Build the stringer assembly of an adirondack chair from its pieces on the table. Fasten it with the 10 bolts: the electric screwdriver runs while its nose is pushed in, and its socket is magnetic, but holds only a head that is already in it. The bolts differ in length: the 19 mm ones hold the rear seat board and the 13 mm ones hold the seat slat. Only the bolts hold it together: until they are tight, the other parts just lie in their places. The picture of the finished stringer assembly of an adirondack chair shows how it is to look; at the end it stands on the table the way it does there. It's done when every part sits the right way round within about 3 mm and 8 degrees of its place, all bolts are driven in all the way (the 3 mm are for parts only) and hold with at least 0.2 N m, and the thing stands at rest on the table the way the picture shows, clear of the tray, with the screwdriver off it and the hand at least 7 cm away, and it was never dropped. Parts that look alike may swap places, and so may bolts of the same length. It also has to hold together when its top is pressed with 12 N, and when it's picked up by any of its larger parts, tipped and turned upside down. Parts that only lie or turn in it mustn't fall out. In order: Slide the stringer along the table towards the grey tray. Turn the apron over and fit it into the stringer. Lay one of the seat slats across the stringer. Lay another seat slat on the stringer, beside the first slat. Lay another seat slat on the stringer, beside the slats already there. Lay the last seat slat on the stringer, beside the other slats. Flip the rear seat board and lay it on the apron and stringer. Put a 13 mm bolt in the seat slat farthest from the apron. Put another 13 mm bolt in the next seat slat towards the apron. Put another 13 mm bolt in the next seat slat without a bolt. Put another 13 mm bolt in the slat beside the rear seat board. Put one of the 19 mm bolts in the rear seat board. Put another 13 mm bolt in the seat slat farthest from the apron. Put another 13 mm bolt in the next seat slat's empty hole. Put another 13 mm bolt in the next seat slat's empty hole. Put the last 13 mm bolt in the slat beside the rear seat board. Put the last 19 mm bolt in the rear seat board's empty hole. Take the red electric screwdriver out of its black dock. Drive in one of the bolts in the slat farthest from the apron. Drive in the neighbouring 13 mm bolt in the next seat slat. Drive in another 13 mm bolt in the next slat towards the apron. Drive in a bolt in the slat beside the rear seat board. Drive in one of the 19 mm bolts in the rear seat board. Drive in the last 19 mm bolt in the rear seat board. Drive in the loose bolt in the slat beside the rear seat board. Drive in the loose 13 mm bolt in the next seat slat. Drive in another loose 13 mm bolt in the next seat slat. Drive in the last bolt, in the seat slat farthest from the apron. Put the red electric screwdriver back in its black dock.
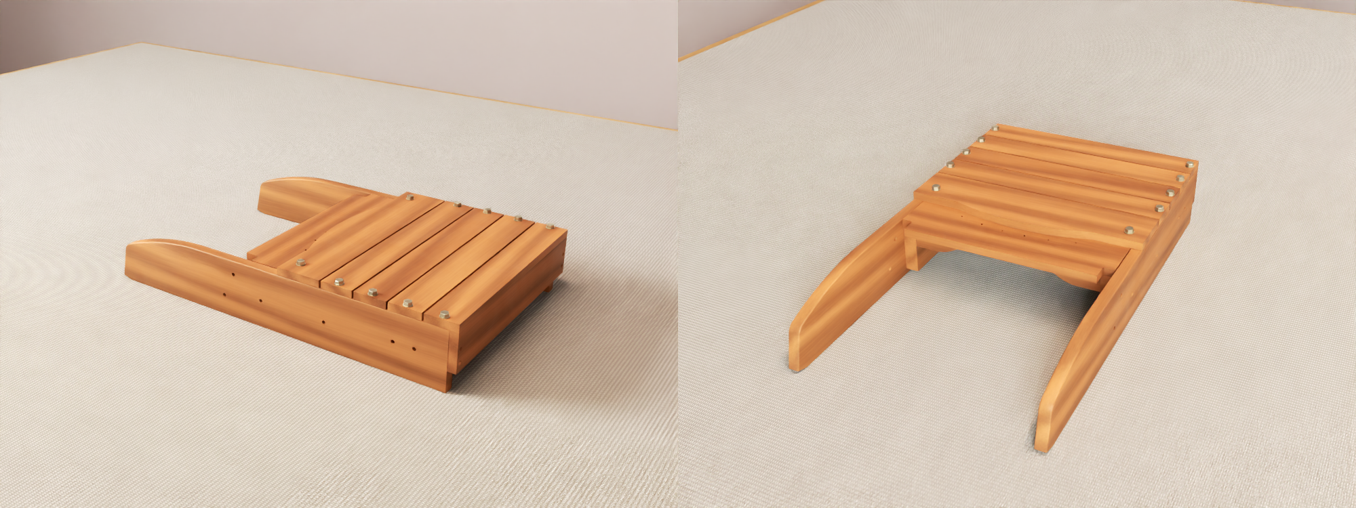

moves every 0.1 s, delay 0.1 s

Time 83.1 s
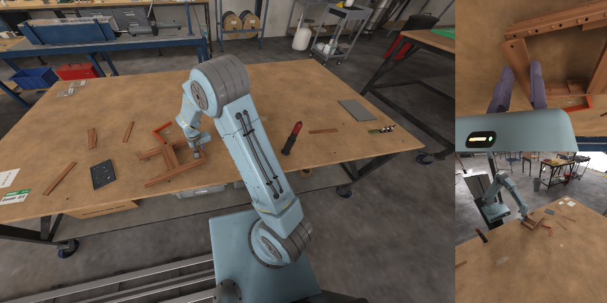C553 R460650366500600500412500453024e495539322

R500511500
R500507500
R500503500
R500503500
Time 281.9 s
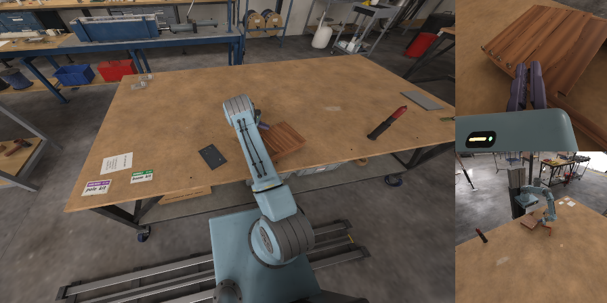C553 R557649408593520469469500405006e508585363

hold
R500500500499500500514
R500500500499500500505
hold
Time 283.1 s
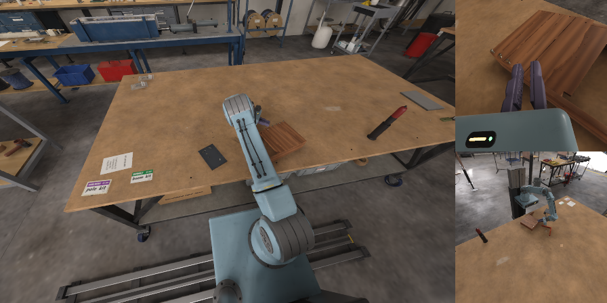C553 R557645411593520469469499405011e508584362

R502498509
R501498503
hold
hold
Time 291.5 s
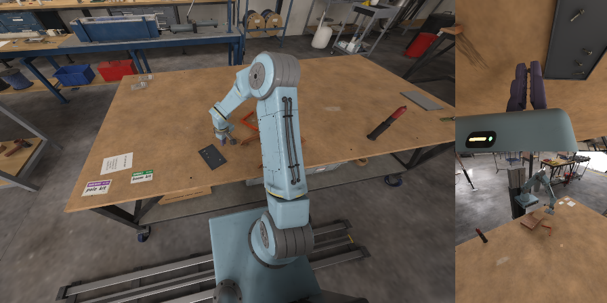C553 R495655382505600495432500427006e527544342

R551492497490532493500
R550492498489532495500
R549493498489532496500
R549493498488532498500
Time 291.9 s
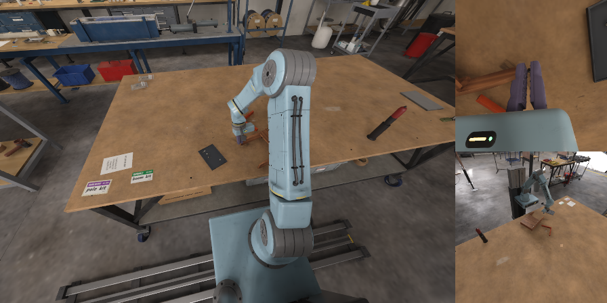C553 R514651381508597479408500461006e535542341

R547492497488531499500
R548491497488531501500
R546492497488531502500
R546493497488532503500
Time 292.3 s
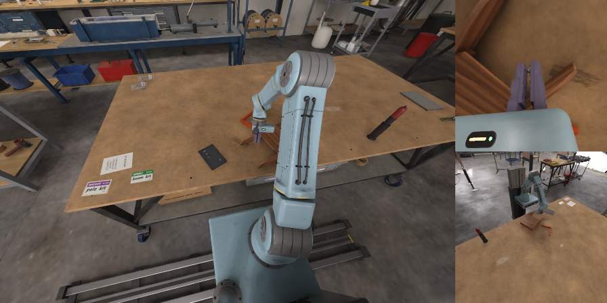C553 R538647380494591459401500514006e547544343

R545493498489532505500
R545493499490531506500
R546494500491531507500
R544494501492531508500
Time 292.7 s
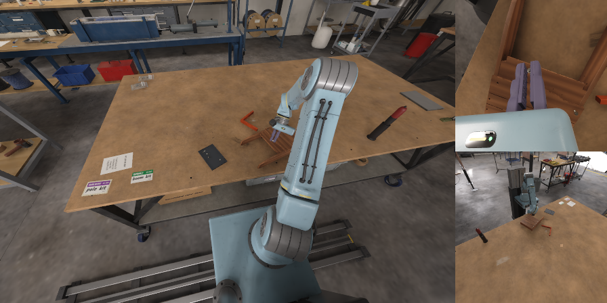C553 R558644379466582454419500559006e563548343

R545494501493531509500
R546493502494531510500
R546493502495531511500
R546494503497532511500e542514483
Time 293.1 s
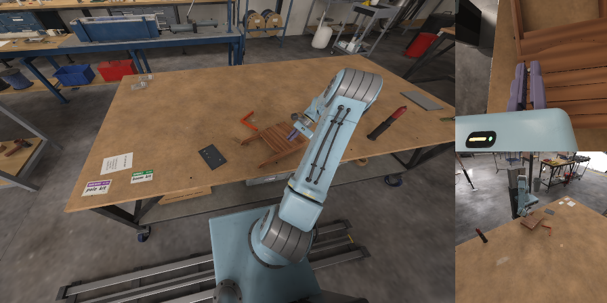C553 R578641380437571468455500589006e580554340

R544499503498530511500
R541505503499526510500
R530511503500519507500
R513516501
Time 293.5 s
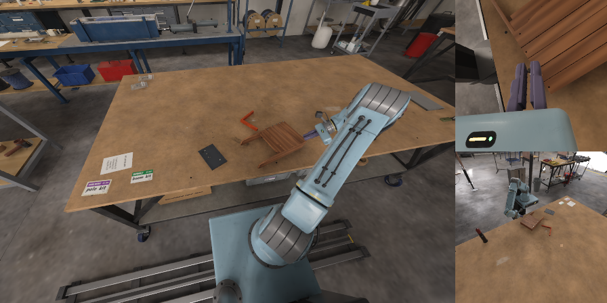C553 R597640382419558498498500600006e596560334

R501514501
R499508500500500500500
hold
hold
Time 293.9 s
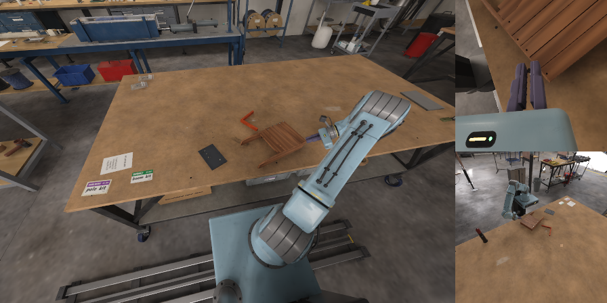C553 R600645382417556504505500600006e600564334

hold
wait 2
R500501504
R499503509
R498505513
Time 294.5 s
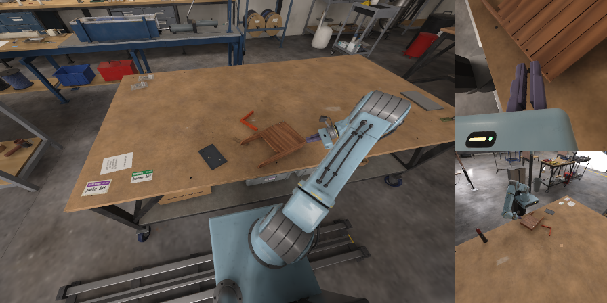C553 R600646383417556505505500600006e600565334

R498506513
R499505510
R500505505
R500504501
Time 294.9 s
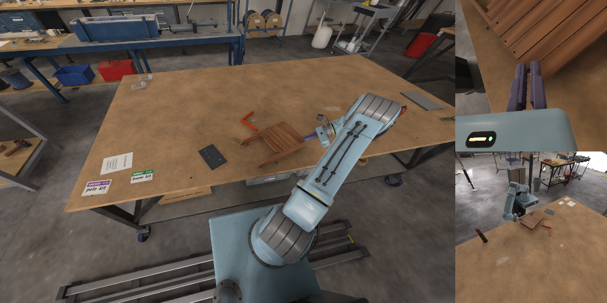C553 R600648387417556504505500600006e599568337

R500503500
R500502500
hold
hold
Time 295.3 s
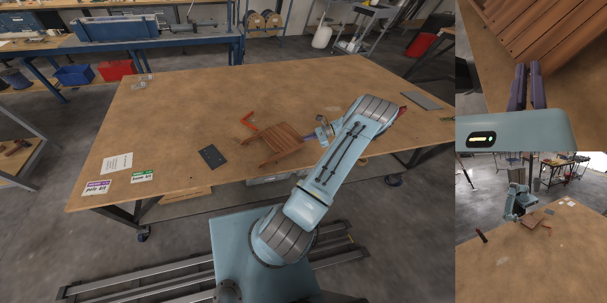C553 R600649388417556505505500600006e600569338

hold
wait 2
R501501500
R502501500
R503501499
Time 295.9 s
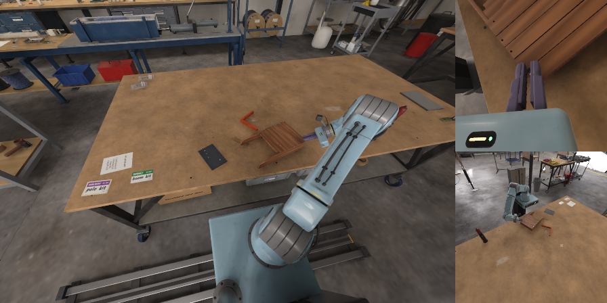C553 R600649388417556505505500600006e600569338

R504501499
hold
R502500500
hold
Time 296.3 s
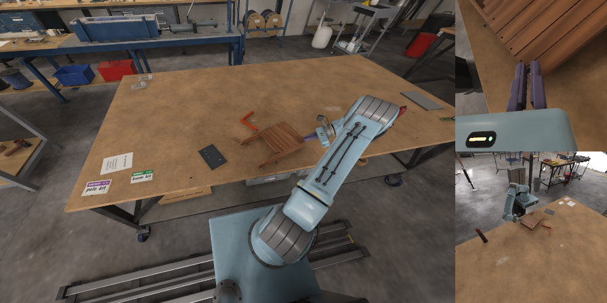C553 R601649388417556505505500600006e600570338

hold
R499501500
R498501500
R497501500
R498501500500500502500
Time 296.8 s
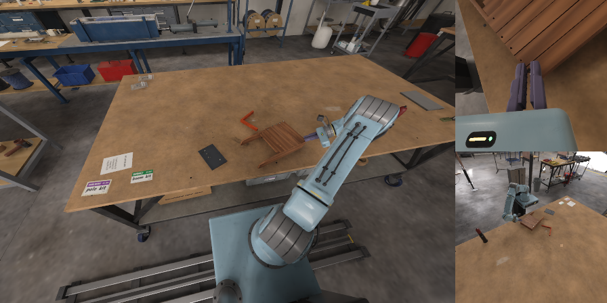C553 R601649388417556505505500600006e600570338

R500501500501500507500
R502501500501500511500
R502500500501500513500
R502499499501500513500
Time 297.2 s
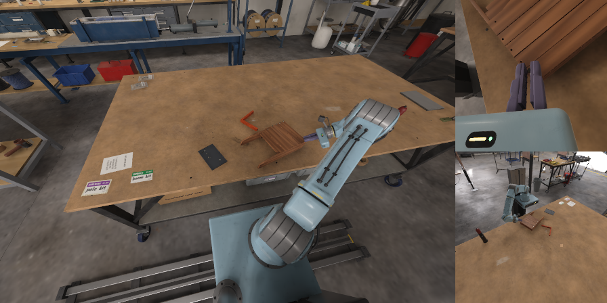C553 R601649388413548505505500600006e604574337

R503500499501500513500
R502500500500500512500
R502500500500500510500
R502500500500500507500
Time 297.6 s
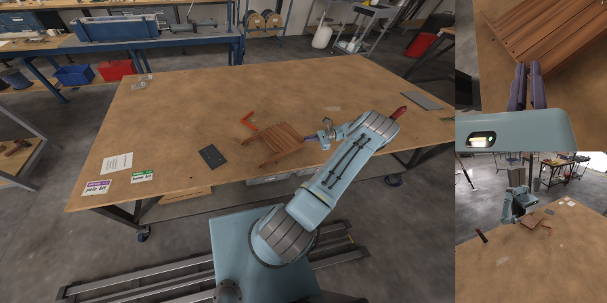C553 R602649388405531505506500600006e610583335

hold
hold
hold
hold
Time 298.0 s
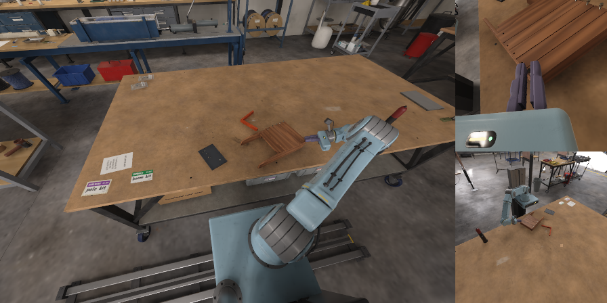C553 R602649388403524505506500600006e612586335

R500500500500500500515
R500500500500500500505
hold
hold
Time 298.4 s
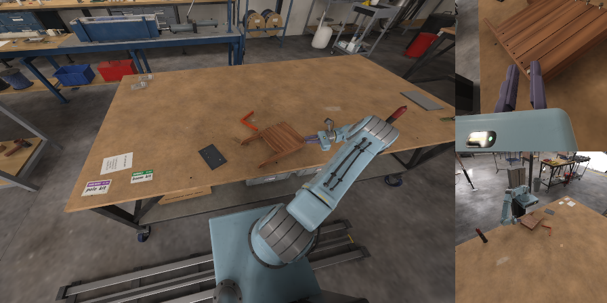C553 R602649388403524505506500600022e612586335

hold
hold
R500499500
R501496501
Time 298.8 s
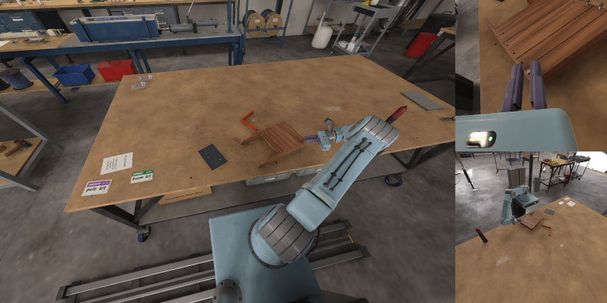C553 R602649388403525505506500600011e612586335

R502492499
R502489493
R502488487
R501491484
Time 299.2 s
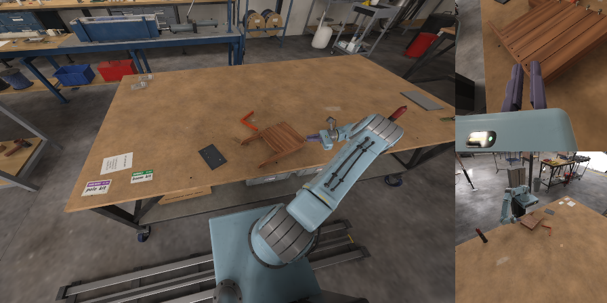C553 R603646387403525505506500600011e612583333

R501495486
R501498492
hold
hold
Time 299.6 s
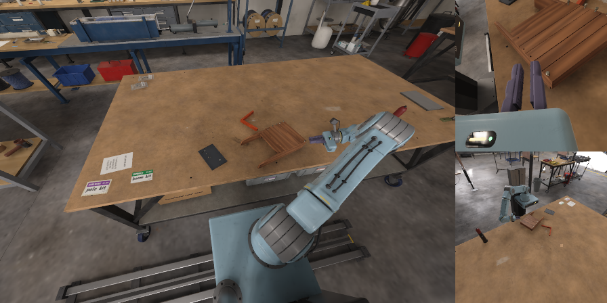C553 R603644381403525506506500600011e613579330

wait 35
R497499500500500499500
R485496498500499496500
R472494497500498492500
R460496497500497488500
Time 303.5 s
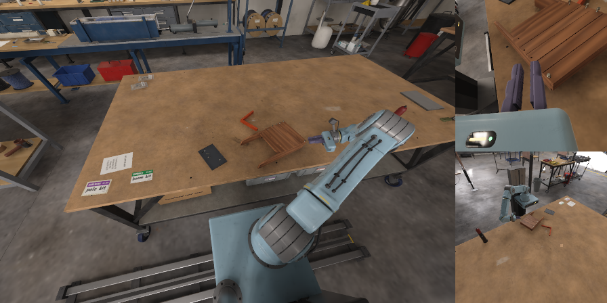C553 R601643381404527505505500600011e610576331

R454500497499497486500
R452504497499497485500
R452507496500497485500
R453506496500497485500
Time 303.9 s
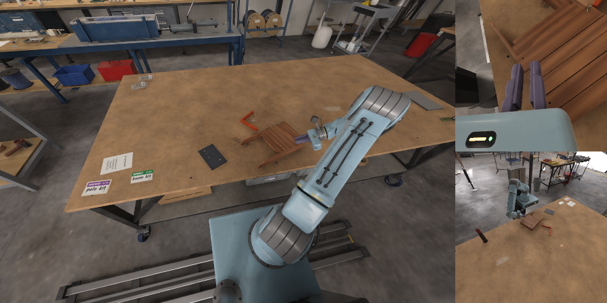C553 R582643379411545501501500600011e594559335

R453505496500497485500
R452506495500497485500
R452508495500497485500
R453507495500497485500
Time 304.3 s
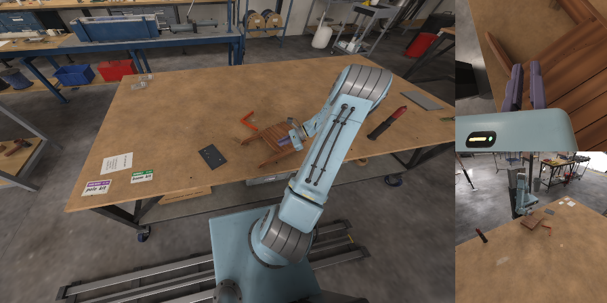C553 R561646377423564498497500600011e575548337

R454506496501497485500
R454506497501497485500
R453506498501497485500
R453505497501497485500
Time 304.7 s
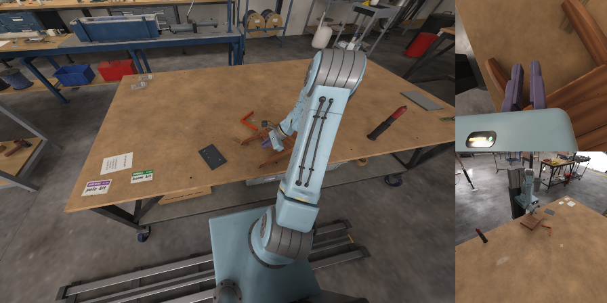C553 R540649376439579495492500600011e555540337

R453503496501497485500
R453502496502497485500
R453502497502497486500
R454503497502497486500
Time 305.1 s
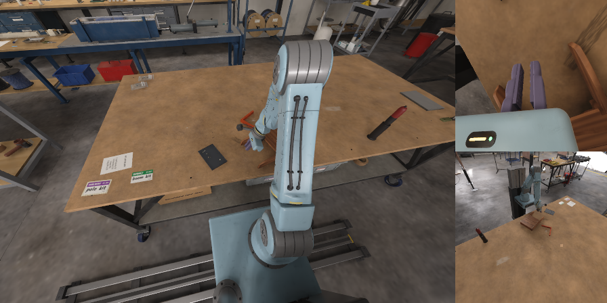C553 R520651374459591495488500599011e534535333

R454503496502497485500
R455503495502497485500e455501487
R453503496502497485500e460503488
R453503497503498486500e459506488
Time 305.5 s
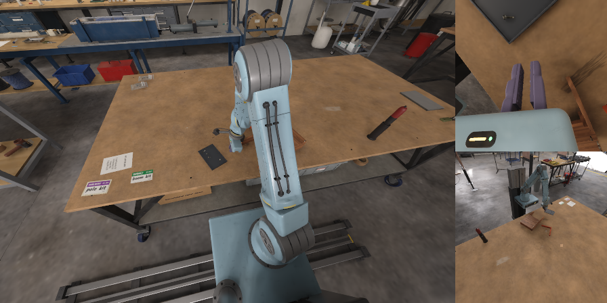C553 R502652372477597496484500599011e514535328

R454504497503498486500e457510487
R458506498503498487500
R465509499502498489500
R480513499501499493500
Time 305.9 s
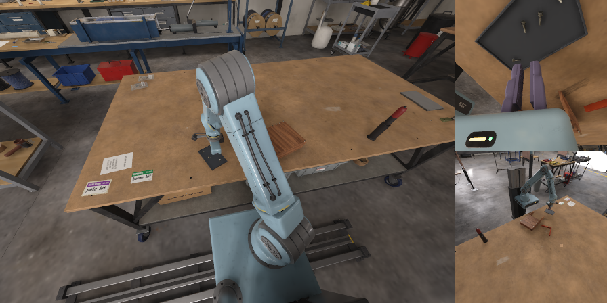C553 R482654371498600499480500598011e495539322

R494514500
R500509501
R500503500
hold
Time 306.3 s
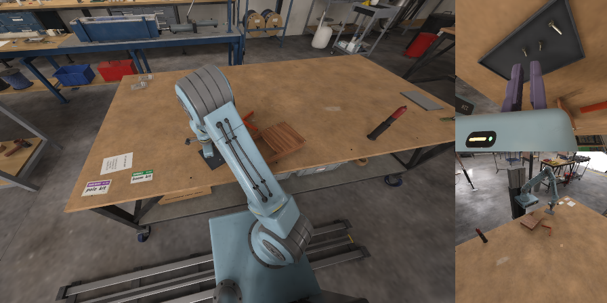C553 R475659370507600501479501598011e487544322

hold
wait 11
R498503499
R493509497501503500500
R490514497501506500500
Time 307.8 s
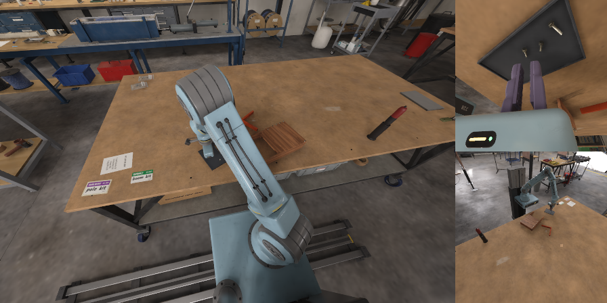C553 R475660370507600501479501598011e487544322

R493512498500504500500
R496509499500502500500
R498505499
R499504500
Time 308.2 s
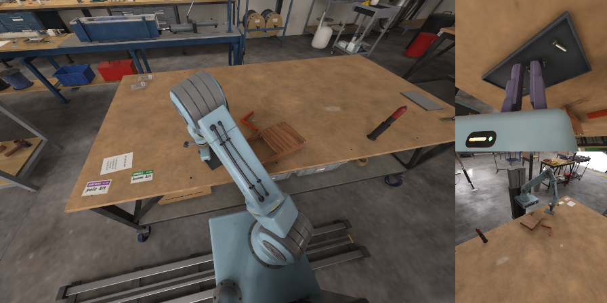C553 R472665369507600501484500599011e483548323

R500503500
R500502500
hold
R500501500
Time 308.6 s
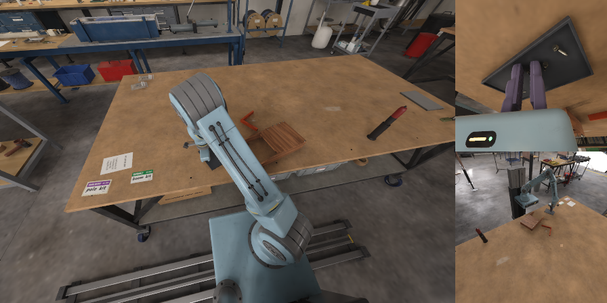C553 R471666369507600501485500599011e482549323

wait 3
R500501499
R500501498500500500494
R500501498500500500489
R500501500
hold
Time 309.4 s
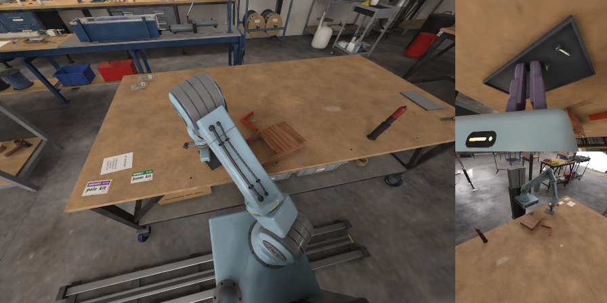C553 R471666369507600501485500599006e482548323

hold
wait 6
R500500500
R502490500500501501500
R507479500499502502500
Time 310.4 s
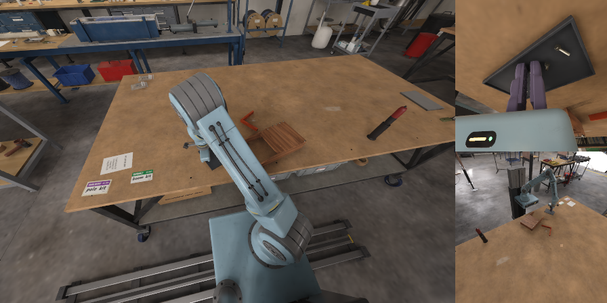C553 R471666369507600501485500599006e482548323

R523477502499505506500
R539482504499509510500
R548486505499511512500
R548487505499512512500
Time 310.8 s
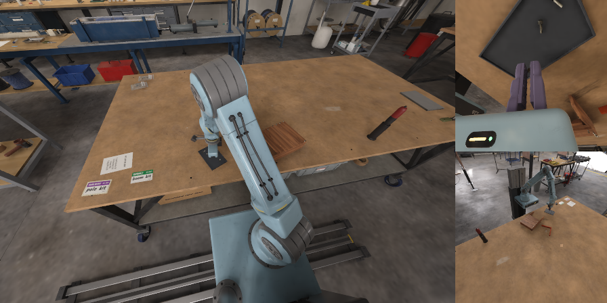C553 R481657369498600500492500600006e494540323

R548489504500512512500
R549490503501512512500e548487505
R549491503501512512500e540491502
R546492504502511512500
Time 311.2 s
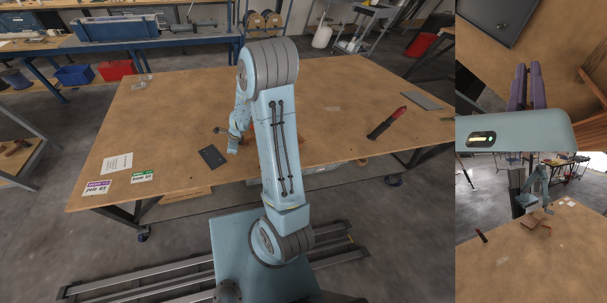C553 R504652372478598503513500599006e517533327

R547492505503511512500e547495501
R550491505503512512500
R550491505503512512500
R550491506504512512500
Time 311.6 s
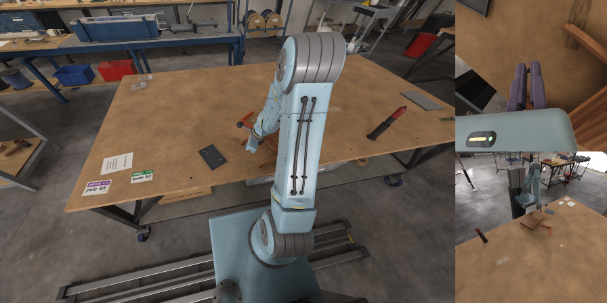C553 R525648374462592512530500595006e537531327

R551491506505512512500
R550491506506512512500
R552492506506512511500
R553494505506512511500
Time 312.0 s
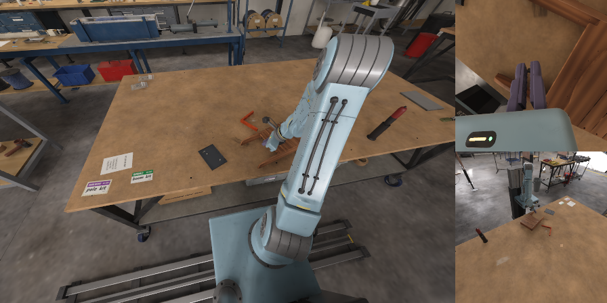C553 R547644377450582527547500588006e555531326

R551495505507512511500
R551494505508512510500
R551493505508512510500
R552494505508512510500
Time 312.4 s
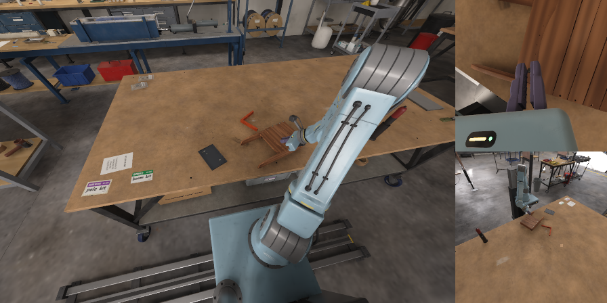C553 R570642379444570544562500578006e572535324

R549499505508511509500
R543506505508510507500
R528512504505507504500
R512516502502503502500
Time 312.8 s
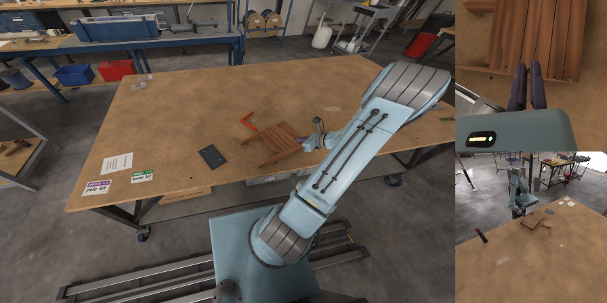C553 R590642381445557561574500568006e586542322

R501513500
hold
hold
hold
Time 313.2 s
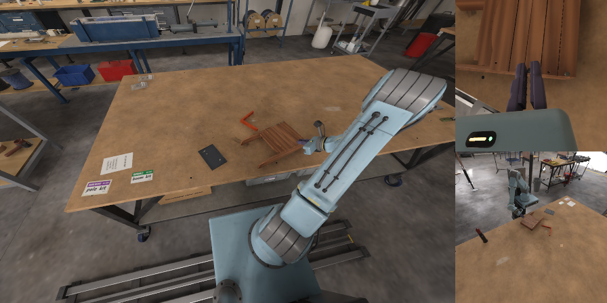C553 R591646381445556562575500567006e591546324

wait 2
R500500501
R503502505
R506503509
R508503511
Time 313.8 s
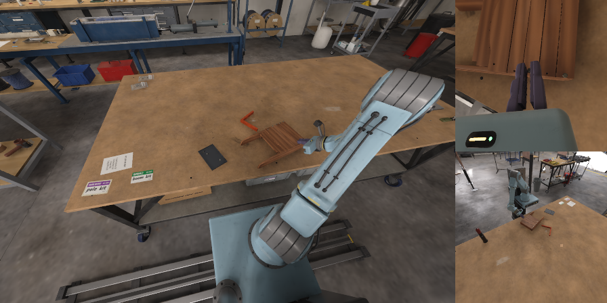C553 R592647383445556561574500567006e591546324

R508504510
R506504507
R503504503
R501504501
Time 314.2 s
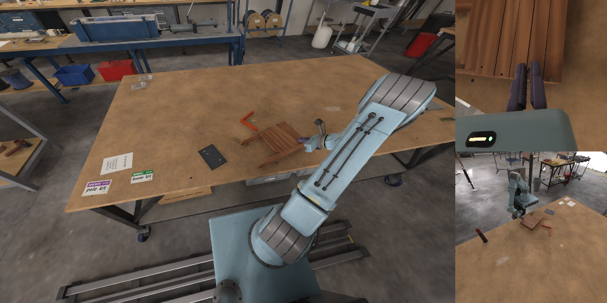C553 R595648386445556561574500567006e592549326

R501503501
hold
hold
hold
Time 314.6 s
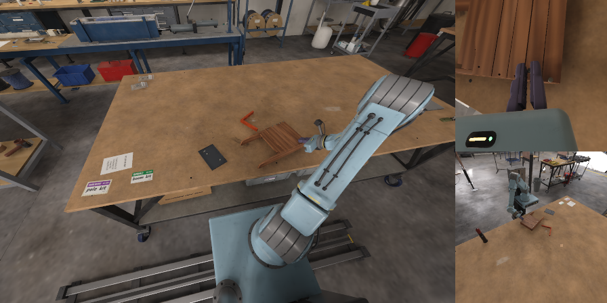C553 R595649387445556561574500567006e593550327

hold
hold
R501501500
R502501499
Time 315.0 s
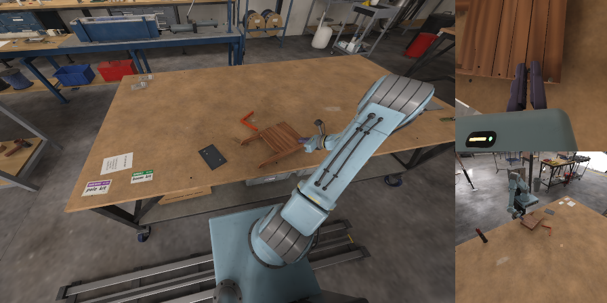C553 R595649387445556562574500567006e593550327

R502502498
R502502498
R502502497
R503502497
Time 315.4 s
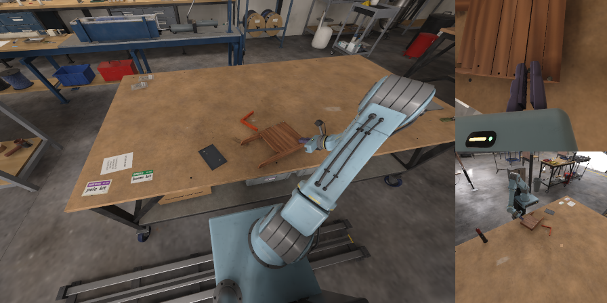C553 R596649386445556562574500567006e594550327

hold
hold
hold
R500501500
